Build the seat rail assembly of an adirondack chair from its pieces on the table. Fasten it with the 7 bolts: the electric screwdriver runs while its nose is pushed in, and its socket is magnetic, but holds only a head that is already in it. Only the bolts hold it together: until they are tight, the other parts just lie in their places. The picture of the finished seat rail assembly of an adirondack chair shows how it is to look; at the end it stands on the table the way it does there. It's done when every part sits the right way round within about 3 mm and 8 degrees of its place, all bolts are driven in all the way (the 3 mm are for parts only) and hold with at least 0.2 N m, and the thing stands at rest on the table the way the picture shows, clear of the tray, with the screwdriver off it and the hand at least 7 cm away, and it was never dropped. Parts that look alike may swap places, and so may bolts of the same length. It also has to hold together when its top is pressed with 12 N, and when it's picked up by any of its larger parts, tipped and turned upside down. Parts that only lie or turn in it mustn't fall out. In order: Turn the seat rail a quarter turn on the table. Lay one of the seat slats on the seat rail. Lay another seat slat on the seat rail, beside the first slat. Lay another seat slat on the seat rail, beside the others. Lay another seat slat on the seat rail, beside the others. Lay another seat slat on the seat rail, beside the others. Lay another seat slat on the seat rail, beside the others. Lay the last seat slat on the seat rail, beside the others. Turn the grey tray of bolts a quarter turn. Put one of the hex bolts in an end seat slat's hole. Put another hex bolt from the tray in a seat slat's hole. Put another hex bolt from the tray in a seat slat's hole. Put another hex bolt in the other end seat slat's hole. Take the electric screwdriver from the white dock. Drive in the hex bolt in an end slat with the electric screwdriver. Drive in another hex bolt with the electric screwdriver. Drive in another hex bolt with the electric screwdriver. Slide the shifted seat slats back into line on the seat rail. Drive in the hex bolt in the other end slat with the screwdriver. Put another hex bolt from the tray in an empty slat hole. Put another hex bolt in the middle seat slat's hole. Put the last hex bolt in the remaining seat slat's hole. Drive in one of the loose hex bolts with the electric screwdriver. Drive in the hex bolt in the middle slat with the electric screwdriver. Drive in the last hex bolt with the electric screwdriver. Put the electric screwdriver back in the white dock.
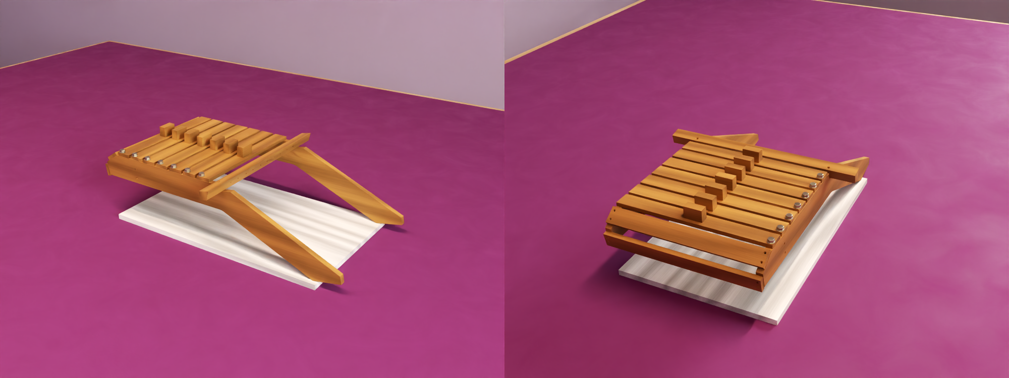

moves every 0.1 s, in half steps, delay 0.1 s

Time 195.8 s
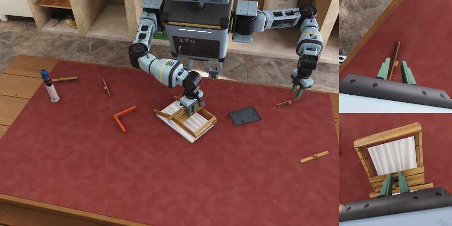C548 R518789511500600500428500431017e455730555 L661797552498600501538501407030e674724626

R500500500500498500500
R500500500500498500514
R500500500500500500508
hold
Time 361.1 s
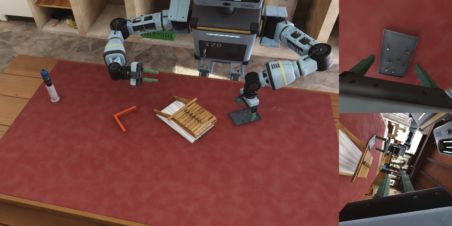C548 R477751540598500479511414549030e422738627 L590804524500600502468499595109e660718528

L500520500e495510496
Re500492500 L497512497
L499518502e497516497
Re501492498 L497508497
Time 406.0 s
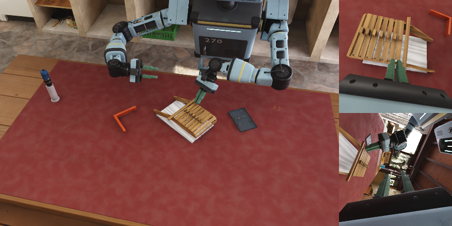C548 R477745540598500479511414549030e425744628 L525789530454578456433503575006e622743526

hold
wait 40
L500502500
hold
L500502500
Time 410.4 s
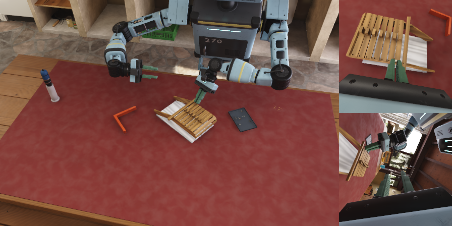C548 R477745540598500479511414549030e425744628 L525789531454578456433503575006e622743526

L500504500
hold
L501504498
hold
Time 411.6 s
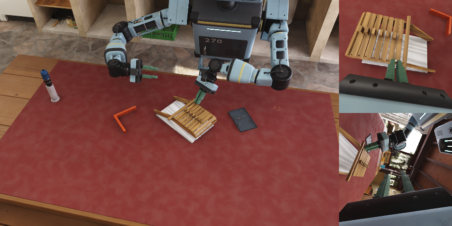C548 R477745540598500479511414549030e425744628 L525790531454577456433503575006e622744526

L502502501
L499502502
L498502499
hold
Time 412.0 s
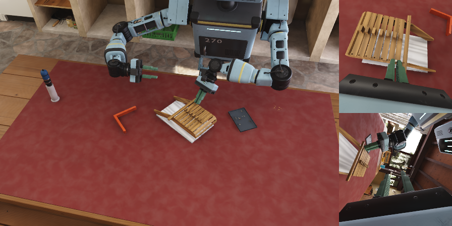C548 R477745540598500479511414549030e425744628 L526790531455578456433503574006e622744526

L499502497
L499502496
L501502496
L501502498
L500502500
hold
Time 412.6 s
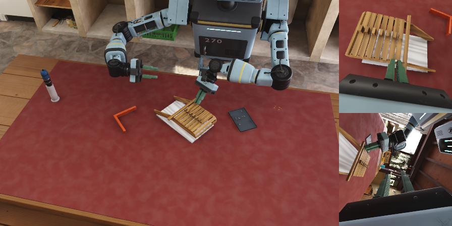C548 R477745540598500479511414549030e425744628 L526790531454577456434503575006e622744526

hold
L498502499
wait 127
R503502499500500500480 L500502500500500500514
R518508497499500502500 L500500500500500500504
R535514494496500505500
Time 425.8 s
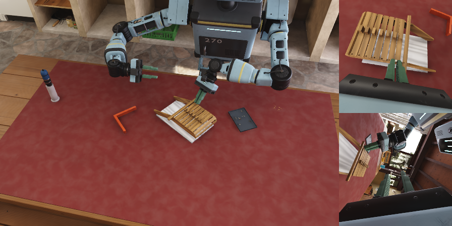C548 R477746540598500479511414549029e425744628 L526790531454577456433503574011e622744526

R557520491493502510500
R578526486491502516500 L500496500
R591532484490502520500 L505488504
R597536484487502521500 L512476508
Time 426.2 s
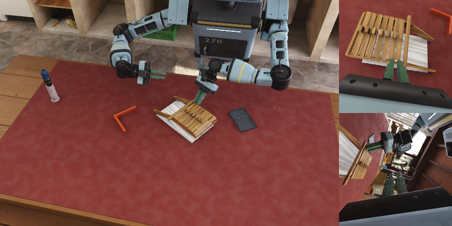C548 R489750538597506478517417553009e426747626 L526790531454577456433503574010e622744526

R593538485485500522500 L526462504
R587538483484500524500 L544452495
R586540480485500527500 L562448477
R588542479485500529500 L574448464
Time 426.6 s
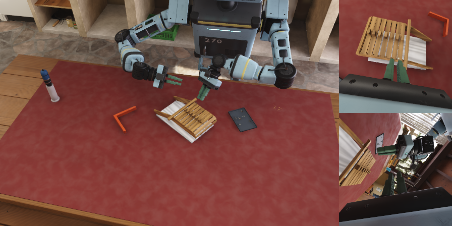C548 R509758534595520477530427561009e429752618 L531782531454577456433503574010e627739525

R588540481484498531500 L578448459
R586538485484498531500 L576450459
R584538486485498529500 L574450458
R581540483483496528500e531500428 L574450456
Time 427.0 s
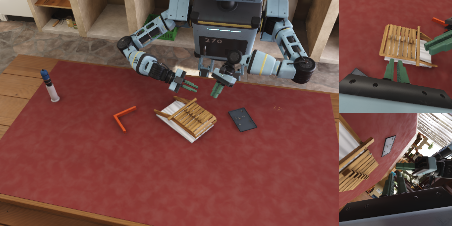C548 R528767530589538475544443569009e434755606 L547771523454577456433503575010e646731525

R579540481484494531500 L576452457
R581540481484494531500 L580454458
R583534482484494531500 L580452458
R583532484487494529500 L580454458
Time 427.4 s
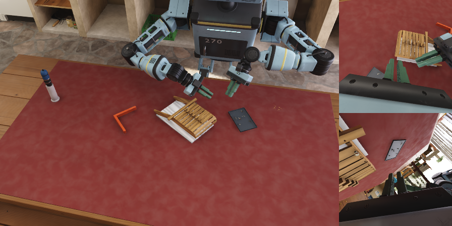C548 R546775526580553473551462577009e442755589 L564760514454577457433502575010e666724531

R583534484487494529500 L578454457
R584538484487494527500 L578454459
R585538482490494526500 L575454460
R585538482490492526500 L573458462
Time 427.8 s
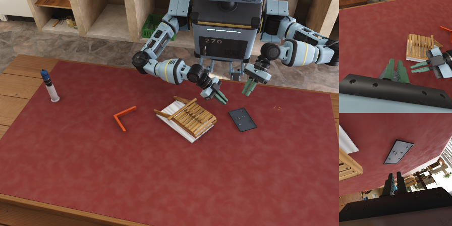C548 R564783522569566471553481583009e458757573 L581750505454577457434502575010e681720541

R583538482490492524500e591494449 L564464463
R580540485492494520500 L553470470
R569542486493496515500 L540478479
R554544487496496511500 L529486486
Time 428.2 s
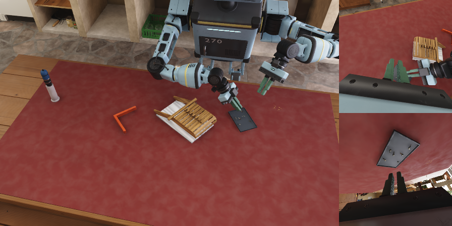C548 R582791518558575469550496586009e478757562 L594742497453577457434502575010e690718549

R532542491 L515490492
R511538497
R500524500
hold
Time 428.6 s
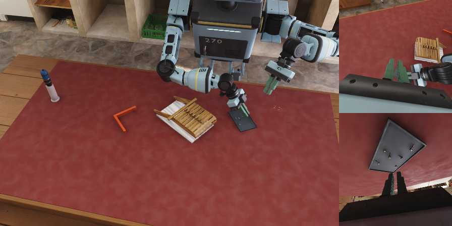C548 R590800516555578469549500587009e488760560 L598740495453577457434502575010e691717551

hold
hold
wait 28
R504504499
R514514496
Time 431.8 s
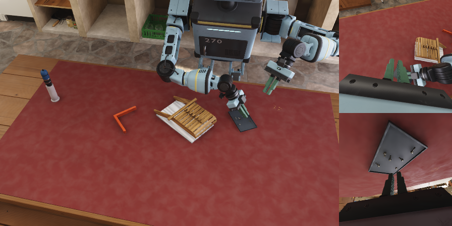C548 R590801516555578469549500587009e488760561 L598740495453577457434502575010e691717551

R523524494500502500500
R523526494
R518524495
R514518496
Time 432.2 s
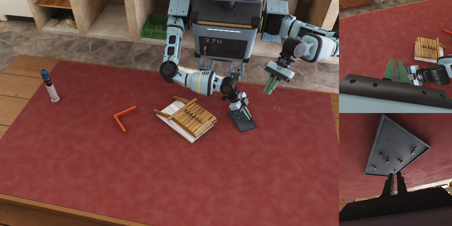C548 R594805515555578469550500587009e492762561 L598740495453577457434502575010e691717551

R511512497
R505506497
hold
hold
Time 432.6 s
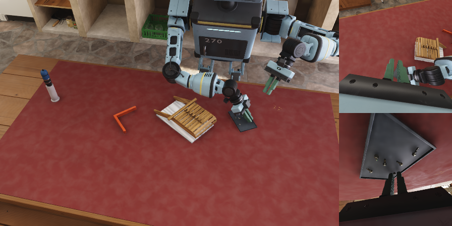C548 R596808515555578469550500587009e495763561 L598740495453577457434502575010e691717551

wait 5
R500502500
hold
R500504500
hold
R500504500
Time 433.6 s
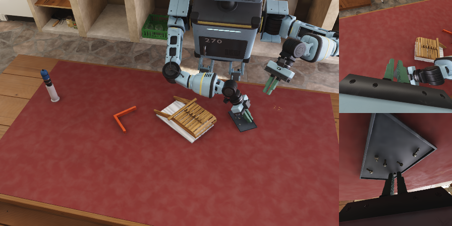C548 R596809515555578469550500587009e495764561 L598740495453577457434502575010e691717551

R500506500
R500500500
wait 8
R500504500
R500506500
R500508500
hold
R500508500500500500491
hold
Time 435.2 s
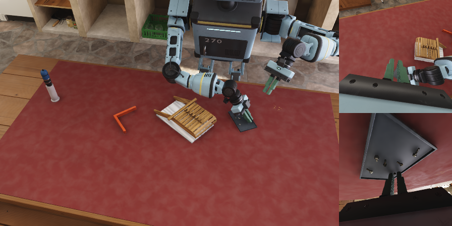C548 R596809515555577468550500587008e495764561 L598740495453577457434502575010e691717551

hold
hold
hold
R498508499501500503500
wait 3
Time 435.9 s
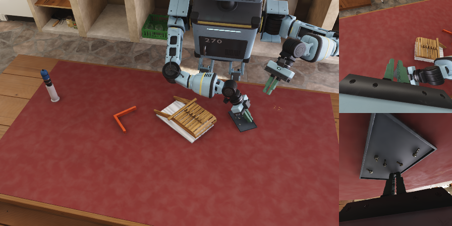C548 R596809515555577468549500587006e495764561 L598740495453577457434502575010e691717551

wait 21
R498504499
R498492499
R493478502499500504500
R476464503495494511500
R458462506489488522500
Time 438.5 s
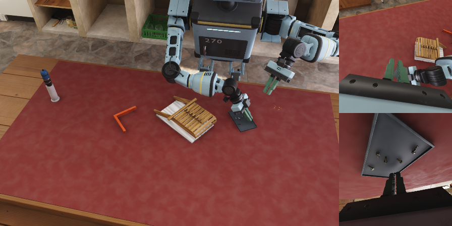C548 R595806515553578468549502587006e494763561 L598740495453577457434502575010e691717551

R445468508486482531500
R443472509484478539500
R441476509483474543500
R441476509484472545500
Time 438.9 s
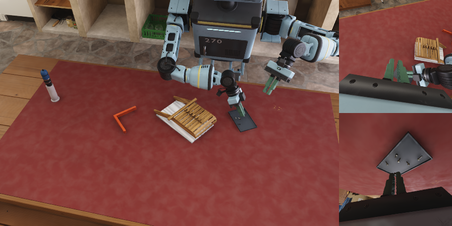C548 R583798517538586465533523592006e489753557 L598740495453577457434502575010e691717551

R441480509485472548500
R442482511489472549500
R443482514491472550500
R444478512493472548500
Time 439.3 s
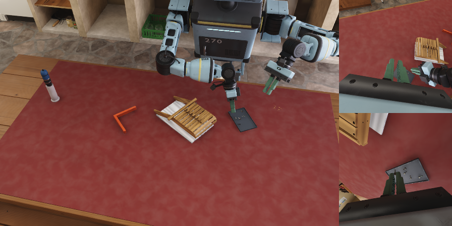C548 R571794519515591462503538592006e487741553 L598740495453577457434502575010e691717551

R445478510495472549500
R443478508497470549500
R443478508497470549500
R443478508500472548500
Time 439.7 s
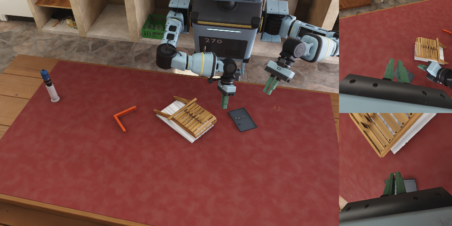C548 R558789521490590458468537587006e488729551 L598740495453577457434502575010e691717551

R440478511504474549500e509448497
R436476510506476548500
R436476511507478544500
R436478511508480542500
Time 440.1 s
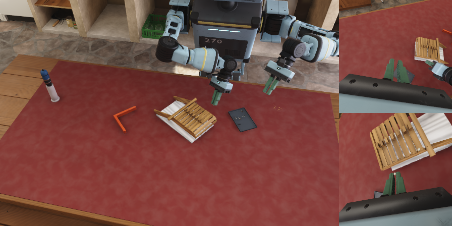C548 R545784523467584457442518579006e489718550 L598740495453577457434502575010e691717551

R439484508506484533500
R447492502505488525500e492464506
R465508498504494514500e501466504
R483518495
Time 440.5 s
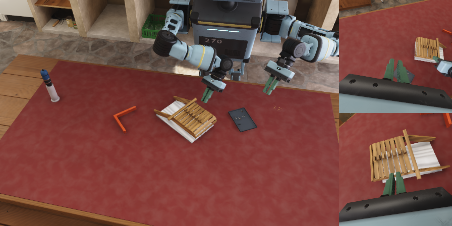C548 R533781524454577455431500572006e487711551 L598740495453577457434502575010e691718551

R493516496500500500500
hold
R500500500
hold
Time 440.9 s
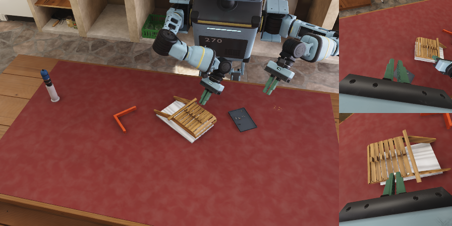C548 R531784524453577456431500572006e487709552 L598740495453577457434502575010e691717551

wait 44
R500506500
R502514501501496503500
R502518501503494503500
R502514501
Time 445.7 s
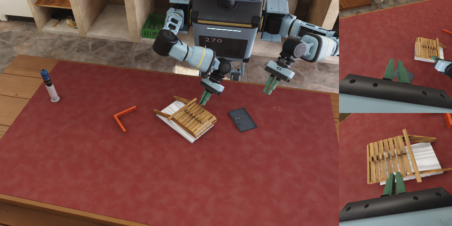C548 R531785524453576455430499571006e488710551 L598740495453577457434502575010e691717551

R500512500502498501500
R500510500
R500508500
hold
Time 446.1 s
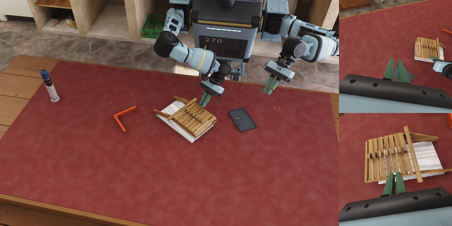C548 R532788524454577456429497570006e488712551 L598740495453577457434502575010e691717551

R499502502
hold
hold
R498500499
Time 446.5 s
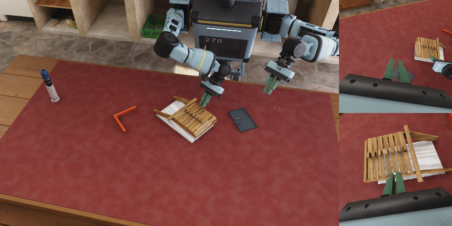C548 R532789524454577456429497570006e488712551 L598740495453577457434502575010e691717551

hold
R501500498
hold
R502500501
R503502503
R501502504
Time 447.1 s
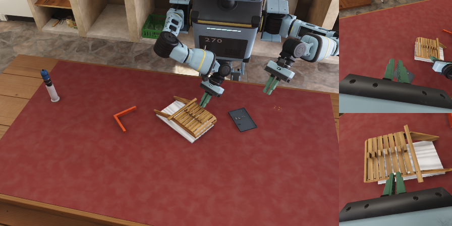C548 R532789524454577456429497570006e488712551 L598740495453577457434502575010e691717551

hold
R496498499
R497498497
R499500496
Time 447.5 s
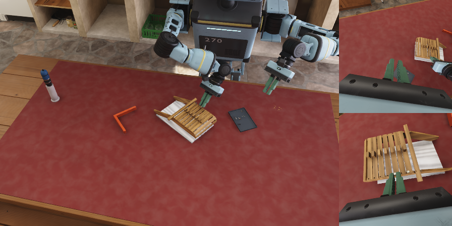C548 R532789524454577456429497570006e488712551 L598740495453577457434502575010e691717551

R503500499
R506500502
R503498503
R499500502
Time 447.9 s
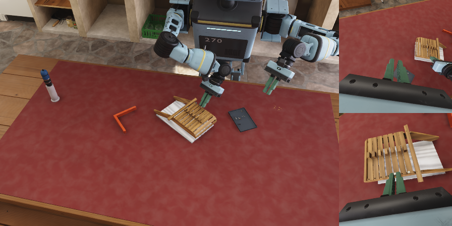C548 R532789524454577456429497570006e489712551 L598740495453577457434502575010e691717551

hold
R498502499
hold
hold
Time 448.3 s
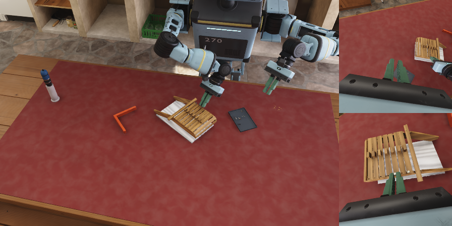C548 R532789524454577456429497570006e488712551 L598740495453577457434502575010e691717551

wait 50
R501502498
R503504497
hold
R501502498
R499504497
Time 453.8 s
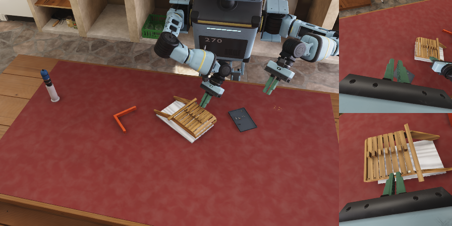C548 R532790524454577456429497570006e489713551 L598740495453577457434502575010e691717551

R500504500
hold
R501502504
R499502502
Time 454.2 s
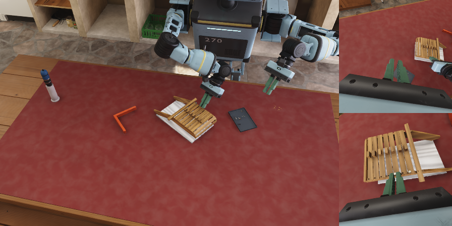C548 R532790524454577456429497570006e489713551 L598740495453577457434502575010e691717551

R498500499
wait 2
R501500498
R502500501
hold
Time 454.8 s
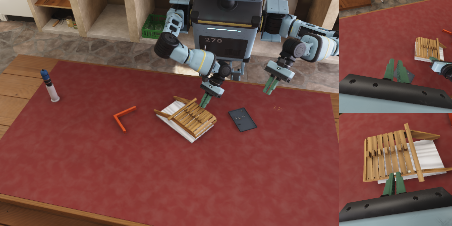C548 R532790524454577456428497570006e489713551 L598740495453577457434502575010e691717551

R499500502
R497500501
R496502499
R497502497
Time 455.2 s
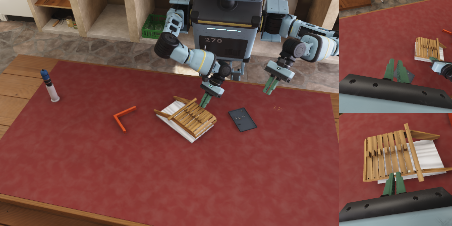C548 R532790524454577455428497570006e489713551 L598740495453577457434502575010e691717551

R499504496
R503504499
R504504501
R501504503
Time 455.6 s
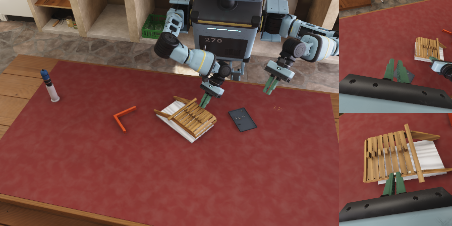C548 R532790523453576455429497570006e489713551 L598740495453577457434502575010e691717551

R499504504
R497504501
hold
R499504497
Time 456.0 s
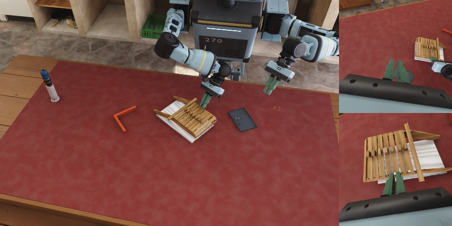C548 R532790524454577455428497570006e489713551 L598740495453577457434502575010e691717551

hold
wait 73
R498502499500500500515 L500504500502500501500
R498502499500500500504 L496514505506496502500
R499500497 L496526513514492502500
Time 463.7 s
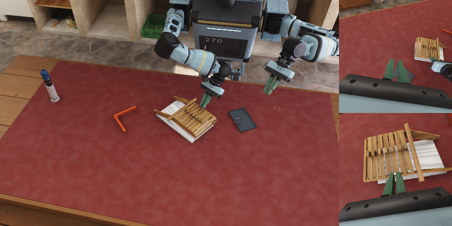C548 R532790524453577456429497570012e489713551 L598740495453577457434501575010e691717551

L495544524524488503500
R500498500 L496556528532484506500
R505492504 L493558529538480506500
R508484509 L491556531544476505500
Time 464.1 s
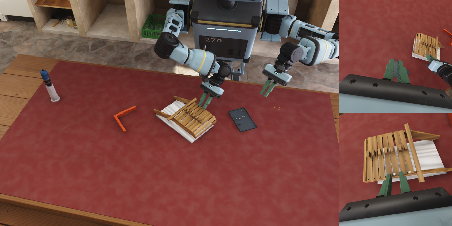C548 R532790524453577456429497570012e489713551 L597748500455582466427488568010e691719551

R511478512 L490554532547474504500
R511474512 L490552532546474502500
R512476510 L490550532547474498500
R510484507 L491550531547472496500
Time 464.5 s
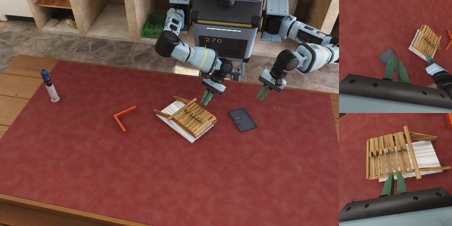C548 R534786526454577455428497570010e490711551 L595760507457589487417467545010e688722547

R505492504 L493548529547470496500
L494546527546470493500
L494546527545472491500e479512481
L494546527545472489500
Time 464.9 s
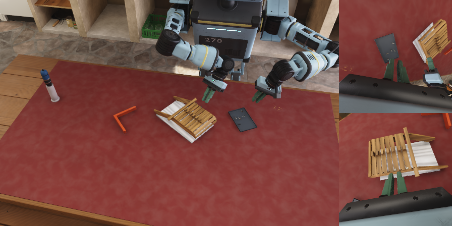C548 R535783527454577455428497570010e491709551 L594770513461592510409460512010e683726543

L494546527544472486500
L494548532542474486500
L494548534543474484500
L492546531541474481500
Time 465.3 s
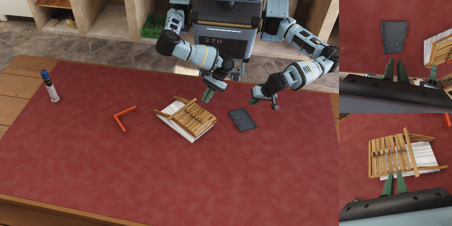C548 R535783527453577455429497570010e490710551 L592780519466588533406471481010e678730540

L492548531539476481500
L495550530534480483500e478520489
Re502492501 L494550525526486485500
L494546519518490489500
